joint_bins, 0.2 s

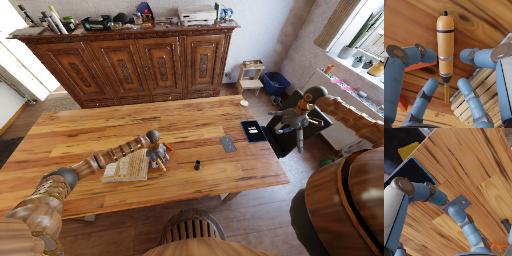R joints 93 77 -95 104 76 -87 -83, 518 -632 317, 1 -1 -100, -9 100 -1, 9, tips 0 -15 163, 146 0 158, 0 14 163, -146 0 158. L joints 49 52 -109 98 49 -85 42, 561 171 65, -5 8 -100, -96 29 7, 59, tips 0 40 178, 38 0 179, 0 -38 178, -39 0 179. Torso joints 512. Base. Camera 111 -14 990, 61 -9 -79, -14 -99 0

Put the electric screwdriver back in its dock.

128 128 128 128 128 128 128 12 128 128 128 128 128 128 128 128 128 128 128 128 125 125 128 121 126 131 127 80 128 128 128 128 128 128 128 128 128 128 128 128 128 128 128 128
